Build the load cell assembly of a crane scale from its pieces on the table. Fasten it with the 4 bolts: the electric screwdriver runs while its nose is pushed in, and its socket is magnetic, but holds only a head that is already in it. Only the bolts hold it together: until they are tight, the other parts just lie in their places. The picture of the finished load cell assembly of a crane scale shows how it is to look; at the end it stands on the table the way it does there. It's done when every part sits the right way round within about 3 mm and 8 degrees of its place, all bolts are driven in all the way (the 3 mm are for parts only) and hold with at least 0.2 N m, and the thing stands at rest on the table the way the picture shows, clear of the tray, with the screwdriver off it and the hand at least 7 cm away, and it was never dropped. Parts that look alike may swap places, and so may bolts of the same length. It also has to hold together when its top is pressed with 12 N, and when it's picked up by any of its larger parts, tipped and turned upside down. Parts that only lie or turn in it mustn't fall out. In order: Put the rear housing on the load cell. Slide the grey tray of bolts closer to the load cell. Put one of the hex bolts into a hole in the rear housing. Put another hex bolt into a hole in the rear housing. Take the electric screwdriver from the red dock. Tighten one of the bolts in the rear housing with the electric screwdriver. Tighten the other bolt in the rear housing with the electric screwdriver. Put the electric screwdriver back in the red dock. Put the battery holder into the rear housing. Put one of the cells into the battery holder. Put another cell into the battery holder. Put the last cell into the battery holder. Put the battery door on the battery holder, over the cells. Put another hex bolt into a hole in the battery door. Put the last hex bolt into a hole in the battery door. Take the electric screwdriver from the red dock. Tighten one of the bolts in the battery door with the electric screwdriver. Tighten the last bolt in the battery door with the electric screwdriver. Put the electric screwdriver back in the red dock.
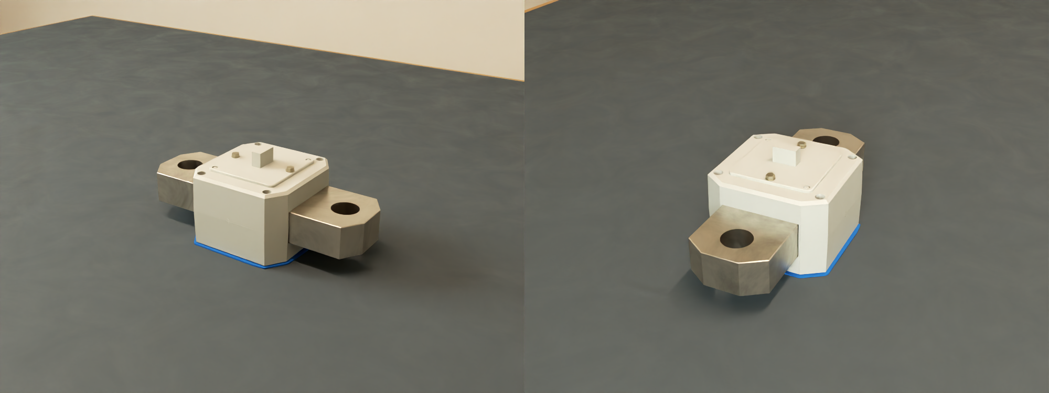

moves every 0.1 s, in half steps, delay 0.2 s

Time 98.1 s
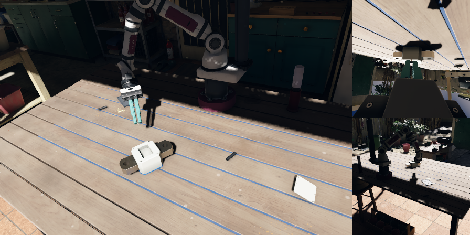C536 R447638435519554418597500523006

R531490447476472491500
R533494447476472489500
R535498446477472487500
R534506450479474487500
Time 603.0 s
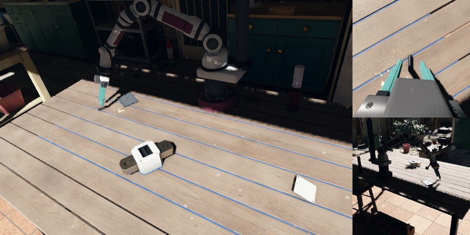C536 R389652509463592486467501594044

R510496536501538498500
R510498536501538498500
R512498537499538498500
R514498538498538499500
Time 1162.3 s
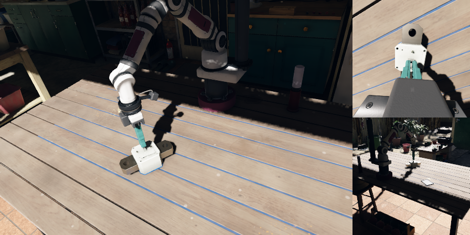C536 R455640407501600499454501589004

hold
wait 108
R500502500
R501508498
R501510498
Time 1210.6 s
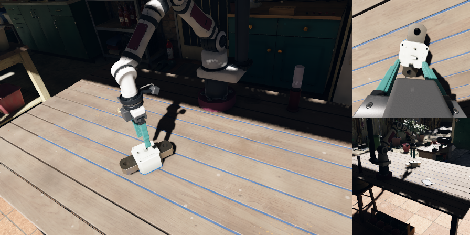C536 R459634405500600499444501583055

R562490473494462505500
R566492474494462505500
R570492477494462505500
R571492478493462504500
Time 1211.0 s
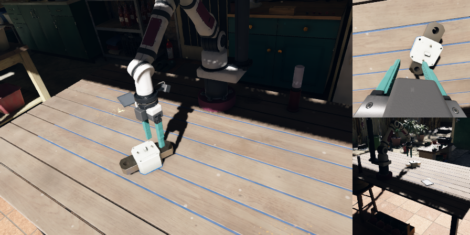C536 R471632400496600495425500566055

R573492478493462502500
R573492480493464502500
R570492483493464502500
R569492487494462500500
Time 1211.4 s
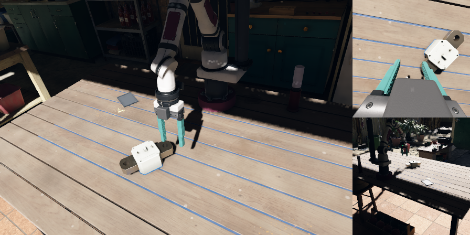C536 R486630396495599489410500543055

R567492491492462500500
R567490493492462500500
R566490497492462498500
R565490499492462498500
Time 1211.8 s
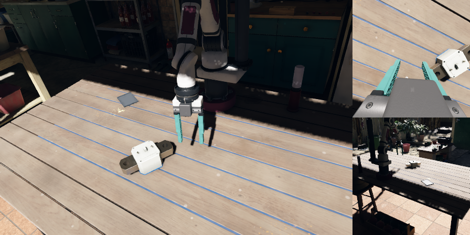C536 R500629393497598483402500517055

R565492501492462498500
R565492501492464498500
R566492503492464498500
R567492507493462496500
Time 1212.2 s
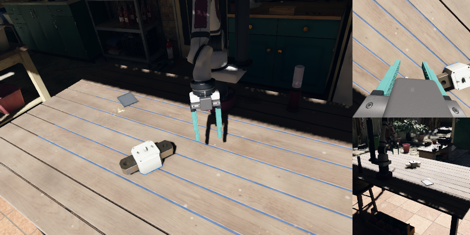C536 R514627393503597477400501490055

R566492509493462496500
R567488512493462496500
R566486516493462496500
R566488518493462494500
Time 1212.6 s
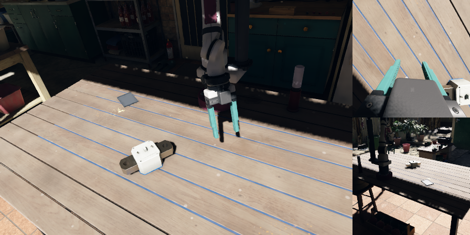C536 R527625395511596474407500464055

R563488519493462494500
R560490522495462494500
R562490525496462493500
R563488525496462493500
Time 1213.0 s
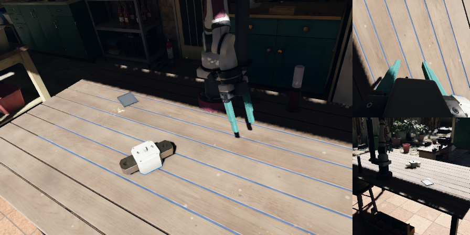C536 R541622399520594473420500440055

R561488527496462493500
R560490530496462493500
R556492536497462491500
R552492536497462491500
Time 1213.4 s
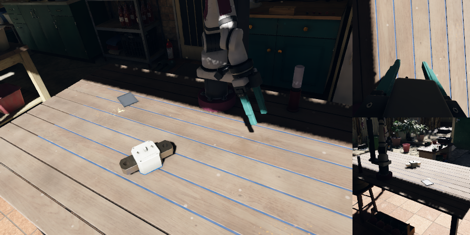C536 R553620405531592477439501421055

R547488537497462491500
R547488539497462491500
R549488540498462491500
R547490539498462491500
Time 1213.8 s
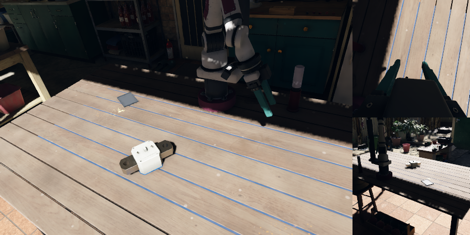C536 R564618412541590484463501407055

R542490540501462490500
R539492543501460490500
R538492547501460490500
R538490549501462490500
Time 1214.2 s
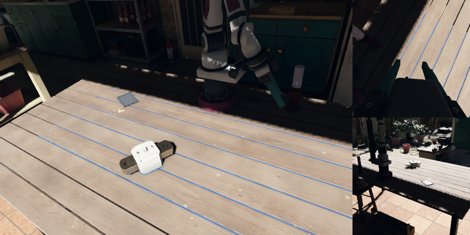C536 R573616421549587496489501401055

R536490548501462490500
R533490550503462490500
R529490548505462491500
R527492548504462493500
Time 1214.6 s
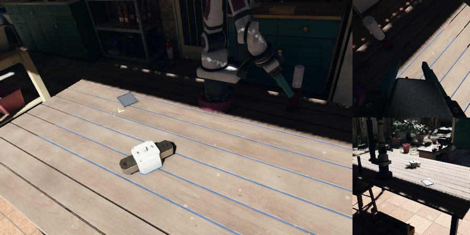C536 R580614431554584510517501401055

R527492548502462492500
R527492548505462491500
R525490549505462491500
R523494549507464492500
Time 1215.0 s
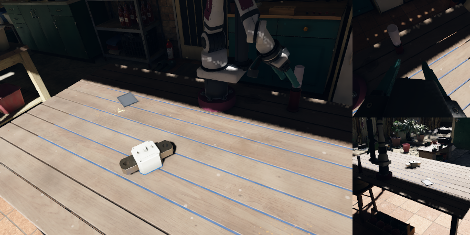C536 R586613441553581526543501410055

R521502550506468493500
R518508543504476495500
R516512532503486497500
R511512518
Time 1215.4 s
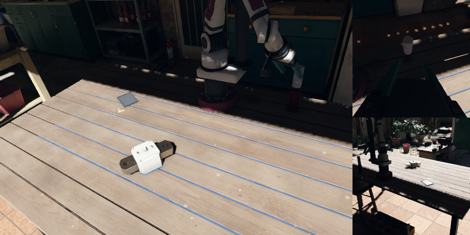C536 R591612451548577541564501423055

hold
hold
hold
R500500500
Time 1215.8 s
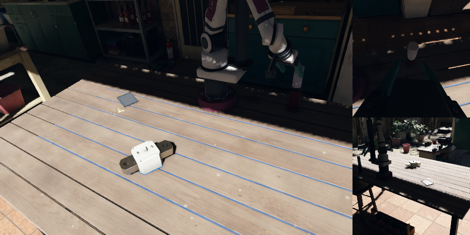C536 R592614454547576544567501426055

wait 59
R502502501
R510516507
R518532516
R525542522
R528546525
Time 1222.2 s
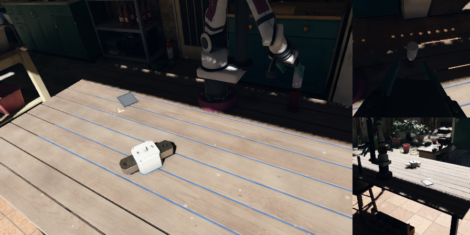C536 R594616455547576544567501426055

R529544528498500499500
R529542528
R527538523
R521532515
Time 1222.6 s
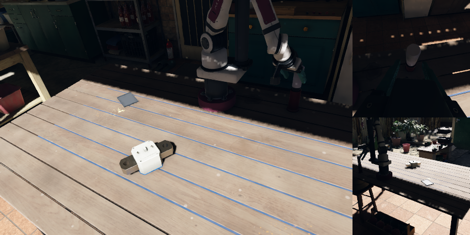C536 R600626461547577544567501426055

R510518507
hold
hold
hold
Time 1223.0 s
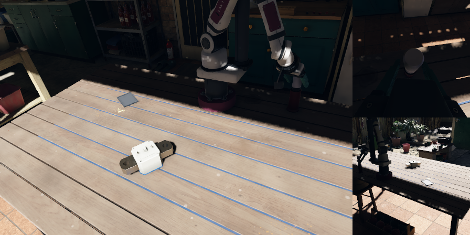C536 R603631464547577544567501426055

R500500500500500500460
R500500500500500500460
R500500500500500500460
R500500500500500500460
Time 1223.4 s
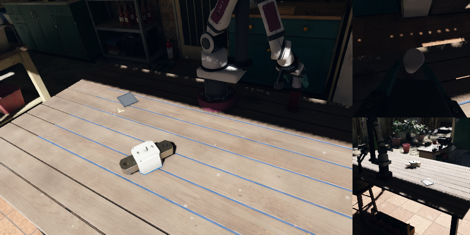C536 R603631464547577544567501426042

R500500500500500500467
hold
R500496500
R500480500
R500456500
R500430500
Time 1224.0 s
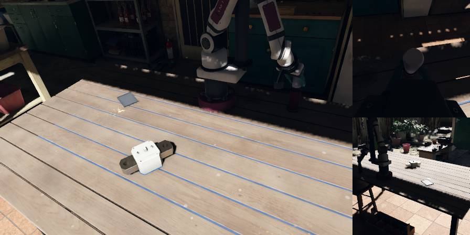C536 R603631464547577544567501426033

R502414499
R502410499
R502414501
R500430500
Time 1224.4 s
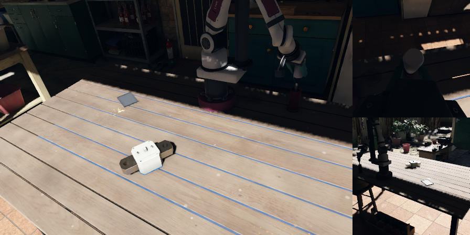C536 R603616463547577543567500426033

R500450500
R502474501
hold
R500498500
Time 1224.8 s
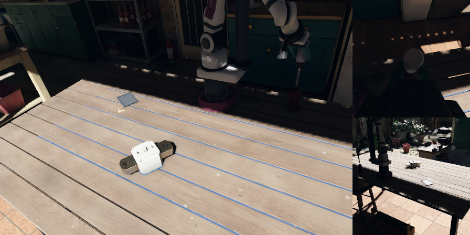C536 R603603463547577543567501426033

hold
hold
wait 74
R499498496500502500500
R495500475500506500500
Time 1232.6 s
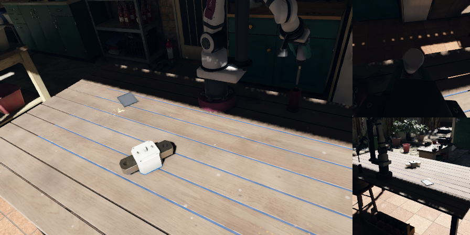C536 R603603463547577544567501426033

R487502452500512500500
R474504425500520500500
R463506407500526500500
R453508400500528500500
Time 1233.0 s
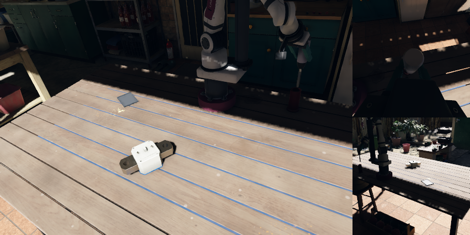C536 R601603454551576540561501421033

R448508401499528502500
R445504406499528502500
R438500408498528501500
R427500416498528501500
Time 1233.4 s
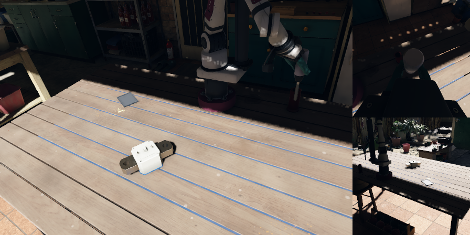C536 R590604434558576530544502410033

R421502422499528502500
R419508423499528502500
R416512425499526502500
R412512430500526500500
